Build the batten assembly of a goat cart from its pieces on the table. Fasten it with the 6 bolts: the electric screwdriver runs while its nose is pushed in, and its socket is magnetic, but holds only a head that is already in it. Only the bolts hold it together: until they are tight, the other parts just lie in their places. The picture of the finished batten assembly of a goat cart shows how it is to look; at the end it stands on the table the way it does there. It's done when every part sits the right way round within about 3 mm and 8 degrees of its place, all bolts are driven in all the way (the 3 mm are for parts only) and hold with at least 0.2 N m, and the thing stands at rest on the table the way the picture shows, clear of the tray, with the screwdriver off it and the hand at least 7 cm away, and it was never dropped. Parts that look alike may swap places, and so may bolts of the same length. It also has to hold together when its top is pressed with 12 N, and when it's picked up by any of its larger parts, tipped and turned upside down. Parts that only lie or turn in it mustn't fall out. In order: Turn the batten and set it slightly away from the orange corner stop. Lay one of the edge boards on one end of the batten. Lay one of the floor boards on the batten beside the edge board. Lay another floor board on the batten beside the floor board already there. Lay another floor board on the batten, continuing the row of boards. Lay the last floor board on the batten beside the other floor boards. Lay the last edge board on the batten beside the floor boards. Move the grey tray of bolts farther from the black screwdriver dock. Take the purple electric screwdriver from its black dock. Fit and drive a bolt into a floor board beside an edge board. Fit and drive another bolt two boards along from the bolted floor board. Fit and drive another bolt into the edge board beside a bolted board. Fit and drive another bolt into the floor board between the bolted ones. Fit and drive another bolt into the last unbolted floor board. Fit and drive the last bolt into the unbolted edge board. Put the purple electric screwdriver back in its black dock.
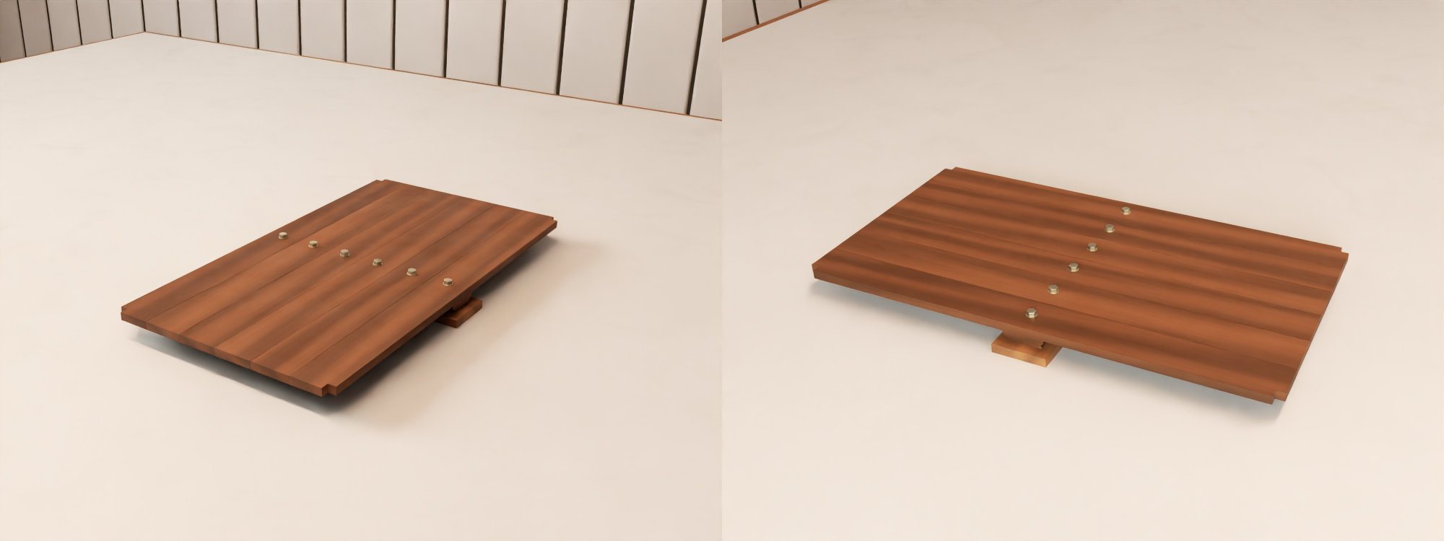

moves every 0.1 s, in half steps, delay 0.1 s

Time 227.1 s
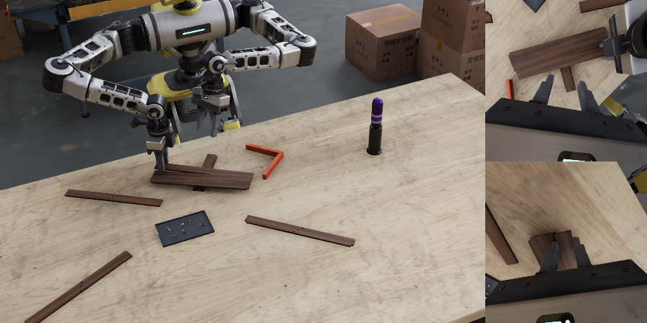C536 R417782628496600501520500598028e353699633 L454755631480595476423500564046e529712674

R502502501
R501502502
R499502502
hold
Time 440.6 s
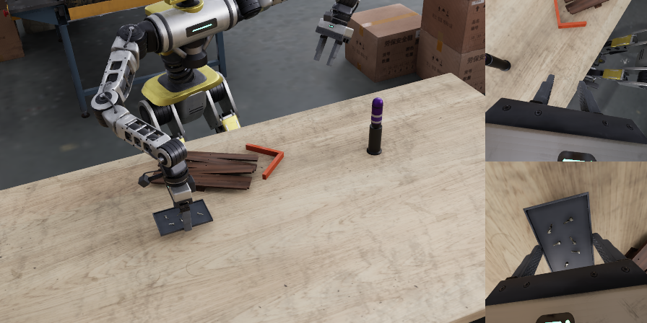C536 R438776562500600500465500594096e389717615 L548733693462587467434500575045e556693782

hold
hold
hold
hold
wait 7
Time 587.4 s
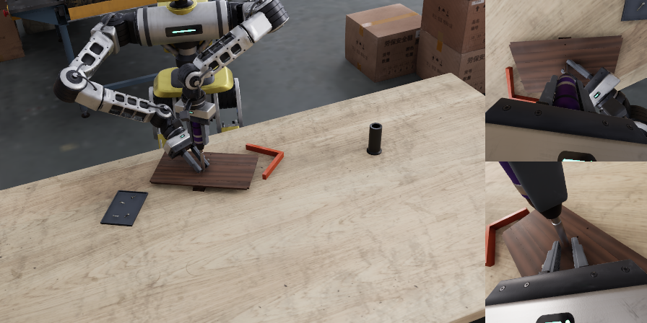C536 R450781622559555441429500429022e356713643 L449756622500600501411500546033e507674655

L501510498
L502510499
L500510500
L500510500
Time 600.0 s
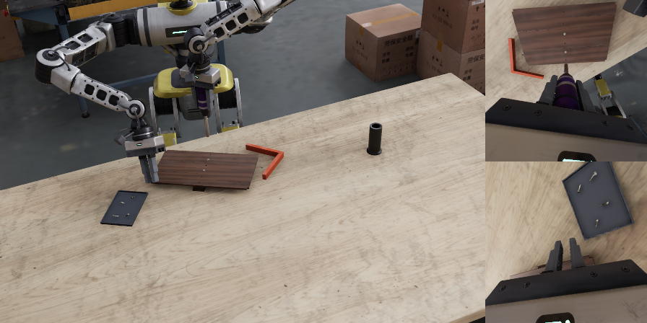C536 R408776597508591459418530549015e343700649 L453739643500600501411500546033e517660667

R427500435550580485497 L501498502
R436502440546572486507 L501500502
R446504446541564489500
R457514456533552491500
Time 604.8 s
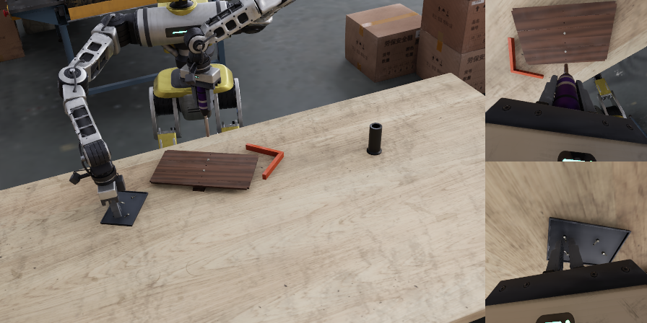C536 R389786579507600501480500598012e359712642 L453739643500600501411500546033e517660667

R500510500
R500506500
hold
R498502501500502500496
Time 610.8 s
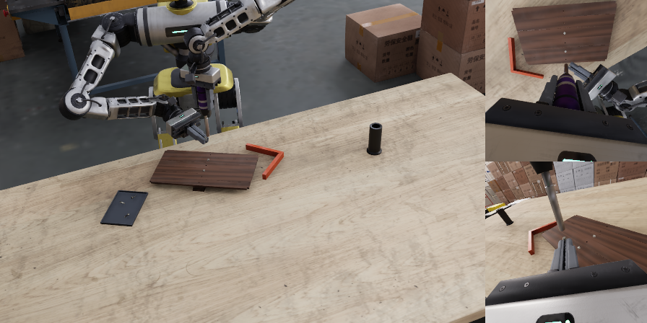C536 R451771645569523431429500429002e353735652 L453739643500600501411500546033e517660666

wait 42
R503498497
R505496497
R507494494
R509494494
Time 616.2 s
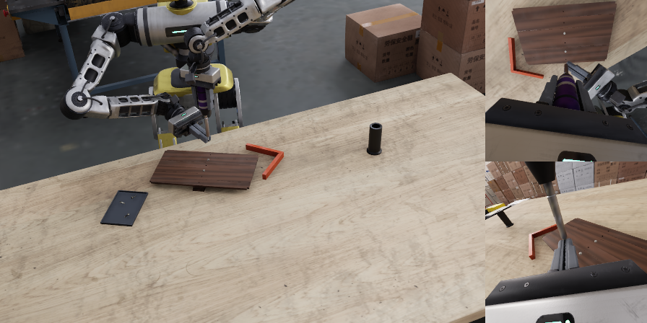C536 R453769643569523431429500429002e354733651 L453739643500600500411500546033e517660667

R501498498
R502498499
hold
R501498504
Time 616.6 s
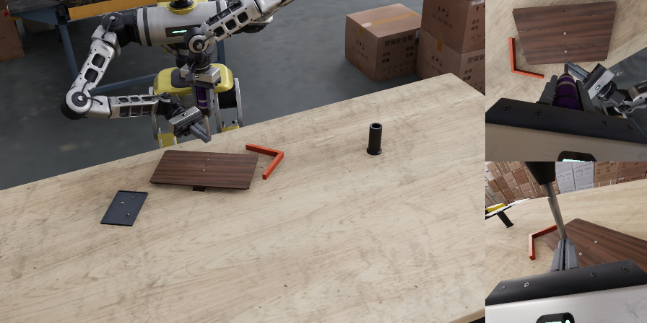C536 R454769643569523431429500429002e355733651 L453739643500600500411500546033e517660667

R499498502
hold
R498498499
hold
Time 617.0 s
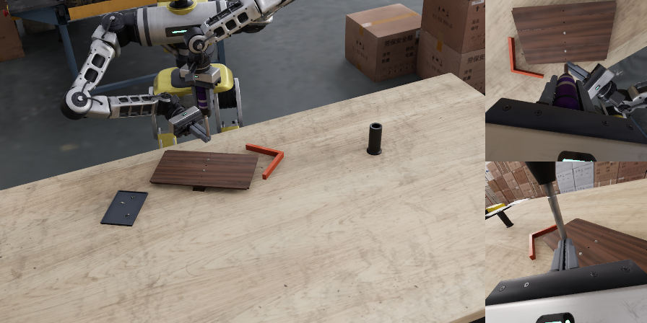C536 R453769643569523431429500429002e354733651 L453739643500600501411500546033e517660667

R499498498
R501498498
R504498499
R504498501
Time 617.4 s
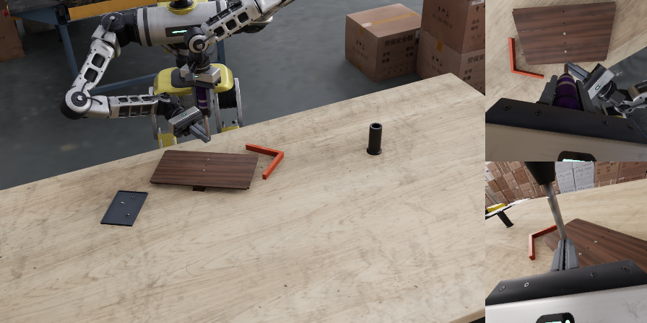C536 R454769643569523431429500429002e355733651 L453739643500600500411500546033e517660667

R501498504
hold
R499498502
R498498501
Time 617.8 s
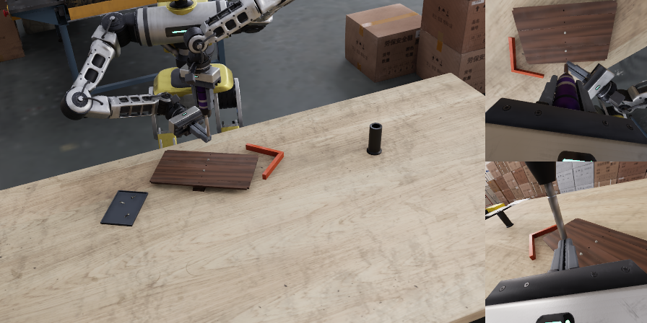C536 R454769643569523431429500430002e355734651 L453739643501600501411500546033e517660667

R499498498
hold
R500498500
hold
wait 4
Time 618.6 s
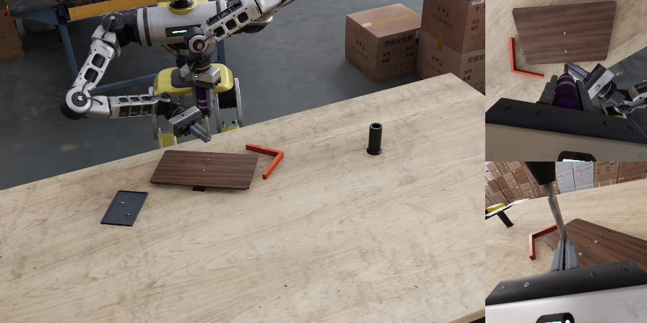C536 R454769643569523431429500429002e354733651 L453739643500600501411500546033e517660667

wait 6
L500500500500502500500
L500500500500510500500
L500500500500520500500
L500502500500526500500
L500500500500528500500
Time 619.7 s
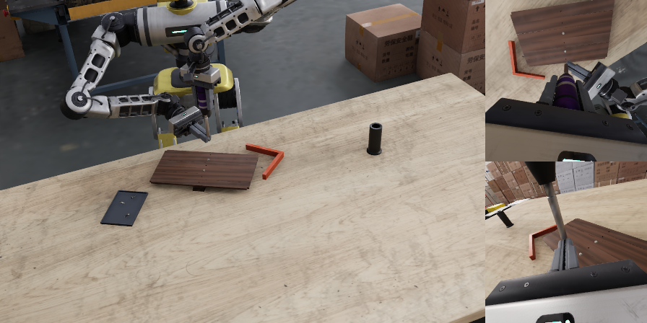C536 R454769643569523431429500429002e354733651 L453739643500600501417500555033e518661666

L500500500500528500500
L500500500500528500500
L500500500500524500500
L502500501500520500500
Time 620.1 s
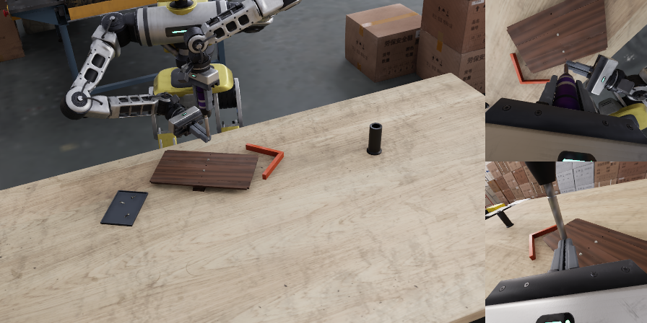C536 R454769643569523431429500429002e354733651 L453739643501600501430500572033e518663665

hold
L500500500
hold
hold
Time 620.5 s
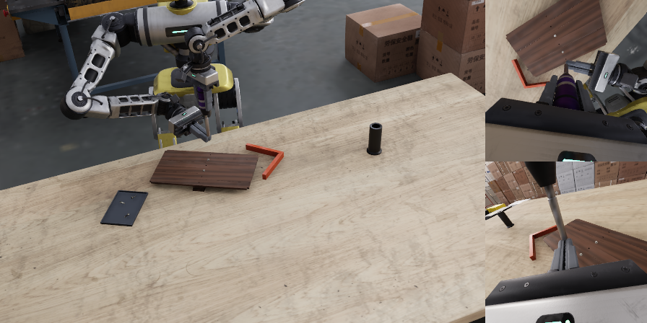C536 R454768643569523431429500429002e354733651 L453739643500600501435500576033e519664665

hold
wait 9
R500500500500500500520
hold
hold
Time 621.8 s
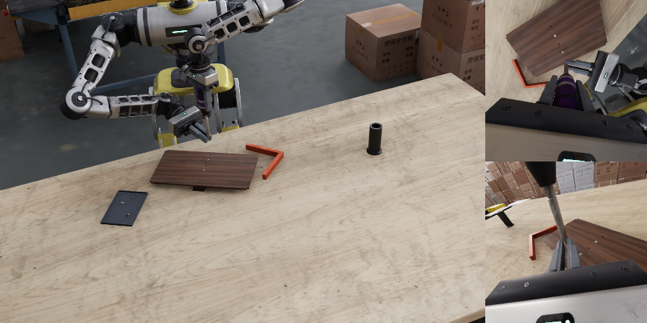C536 R454769643569523431429500429022e354733651 L453739643501600501435500576033e519664665

hold
R500506500503500503500 L500504500e497496503
R500518500509500510500 L500520500
R502532499517500518500 L499536498
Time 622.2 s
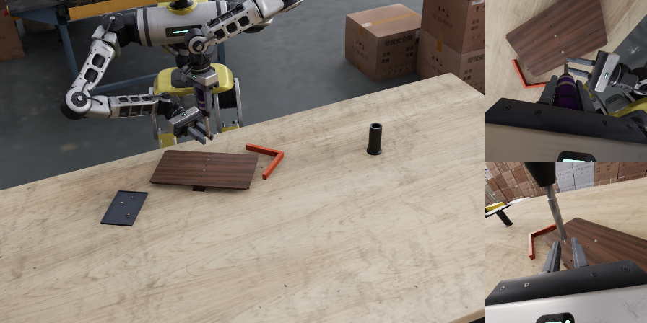C536 R454770643568527432429500429022e355733650 L453741643501600501435500576033e518664664

R499544498523500525500 L499546498
R499544498525500524500 L500542500
R500532500517500516500 L500528500
R500518500508500508500 L500514500
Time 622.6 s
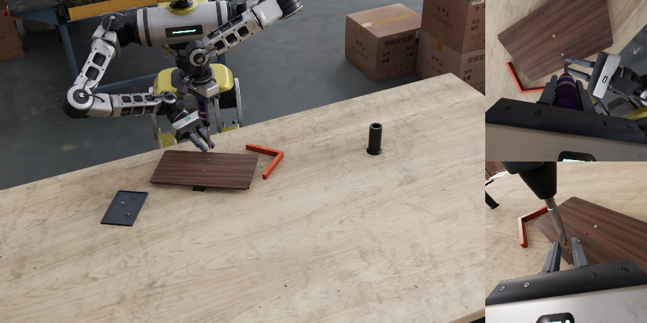C536 R454779643562548438429500429022e358730648 L453750643501600501435500576033e517668661

R500512500 L500508500
R500508500501500502500 L500506500
R498508501
R500506500
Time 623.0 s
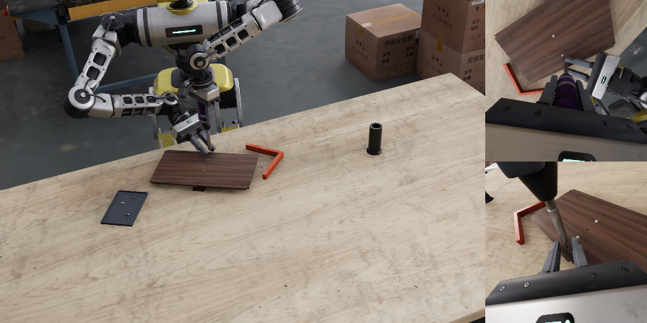C536 R454781643561550439429500429022e358730648 L453752643501600501435500576033e517669661

R500504500
hold
hold
hold
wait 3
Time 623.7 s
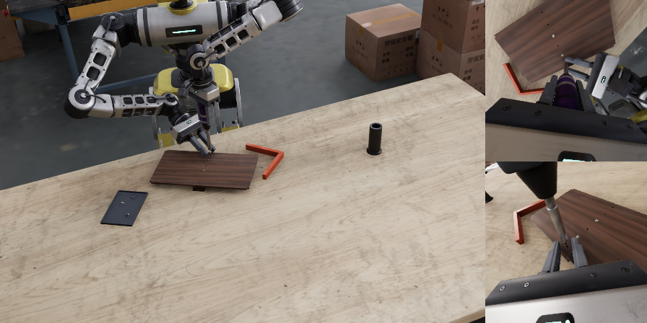C536 R454781643561549438429500429022e358731648 L453752643501600501435500576033e517669661

hold
hold
hold
hold
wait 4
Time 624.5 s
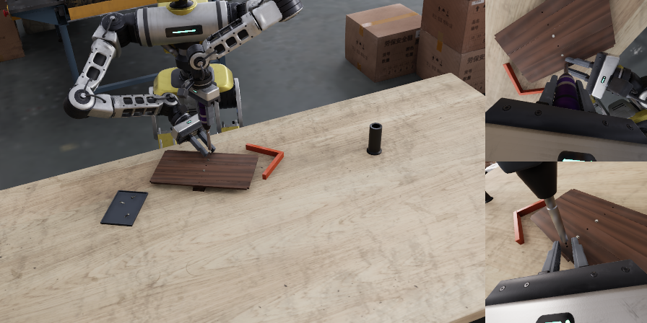C536 R454781643561549438429500429022e358731648 L453752643501600501435500576033e517669661

hold
hold
hold
hold
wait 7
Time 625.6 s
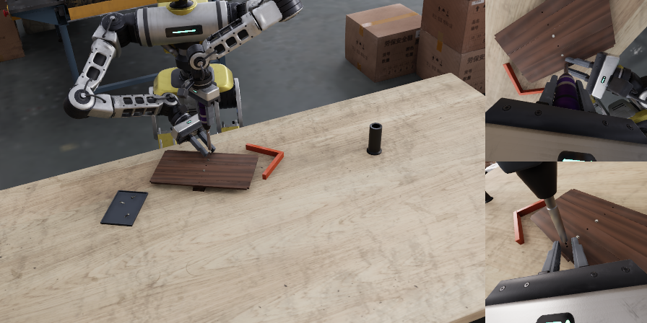C536 R454781643561549438429500429022e358731648 L453752643501600501435500576033e517669661

hold
hold
hold
hold
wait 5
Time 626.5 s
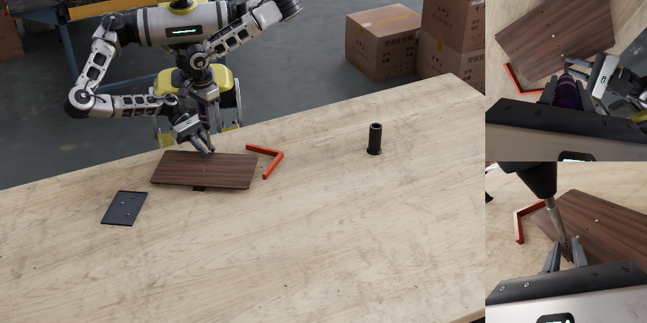C536 R454781643561549438429500429022e358731648 L453752643501600501435500576033e517669661

hold
hold
hold
hold
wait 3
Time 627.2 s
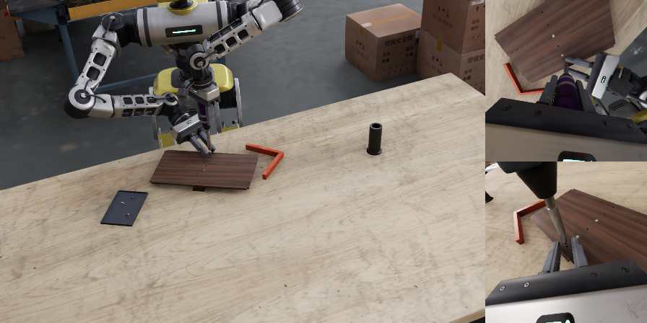C536 R454781643561549438429500429022e358731648 L453752643501600501435500576033e517669661

L500500500
L500504500
L500506500
L501506502
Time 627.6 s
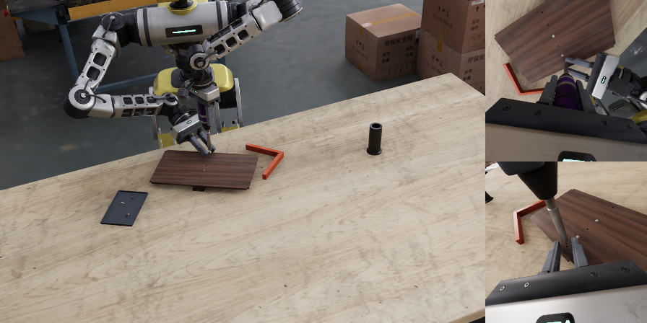C536 R454781643561549438429500429022e358731648 L453753643501600501435500576033e517669661

L501506502e498496501
L500506500
hold
L500502500
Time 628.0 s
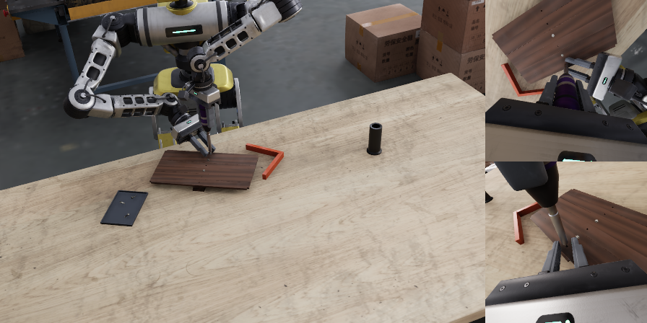C536 R454781643561549438429500429022e358731648 L453754643501600501435500576033e516669660

hold
L502502499
hold
L501502502
hold
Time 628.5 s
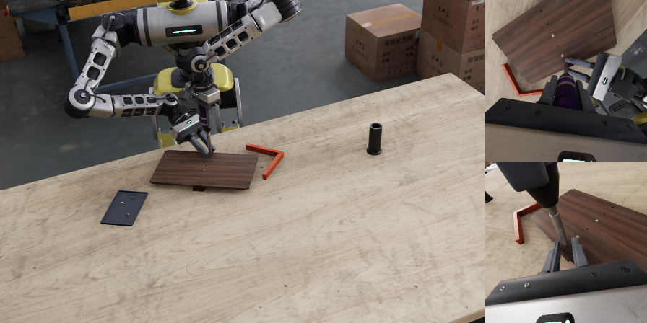C536 R454781643561549438429500429022e358731648 L454754643500600501435500576033e516669661

L498500501
hold
L498500499
L499500498
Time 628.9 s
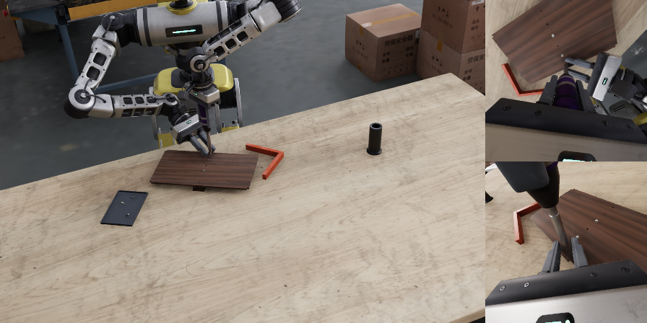C536 R454781643561549438429500429022e358731648 L453754643501600501435500576033e516669660

L501502498
hold
L502502499
L502502501
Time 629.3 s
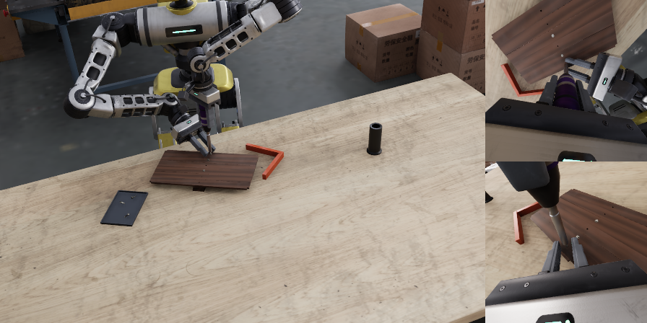C536 R454781643561549438429500429022e358731648 L453754643500600501435500576033e516669660

hold
L501502502
hold
L498502499
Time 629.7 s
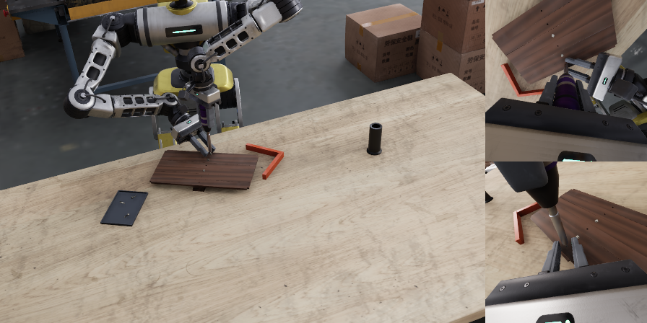C536 R454781643561549438429500429022e358731648 L454754643500600500435500576033e516669661

hold
L498504501
L500504500
hold
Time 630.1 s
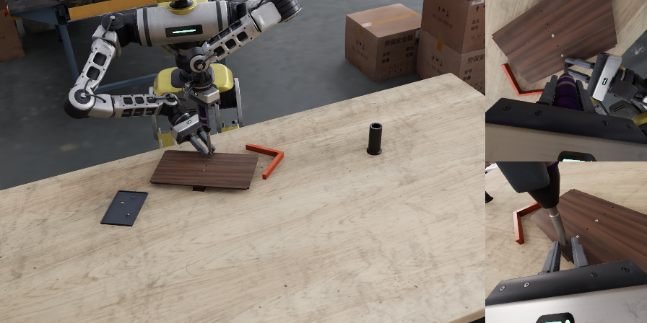C536 R454781643561549438429500429022e358731648 L453754643501600500435500576033e516669660

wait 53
L498500501
L498498501
L498498501
L500496500
hold
hold
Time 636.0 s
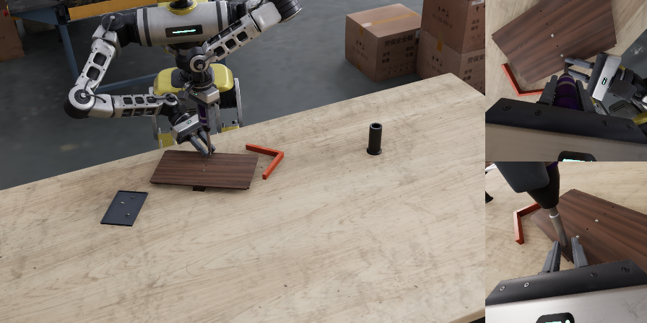C536 R454781643561549438429500429022e358731648 L453754643501600501435500576033e516669660

hold
L498500499
hold
L500502500
L502502499
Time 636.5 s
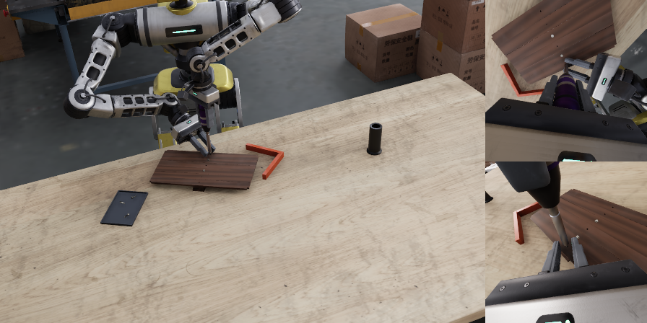C536 R454781643561549438429500429022e358731648 L453754643501600501435500576033e516669660

L504500499
hold
L501500502
hold
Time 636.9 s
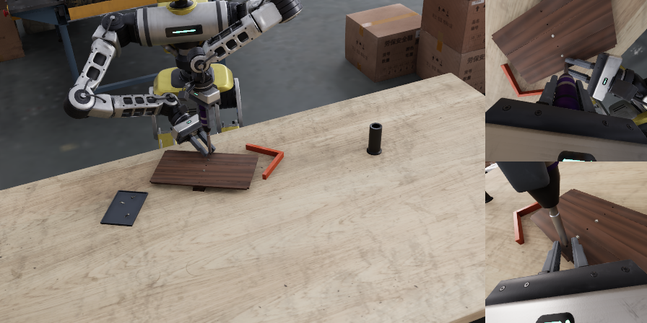C536 R454781643561549438429500429022e358731648 L453754643500600501435500576033e517669660

L499498502
L498498501
L498498499
L499498496
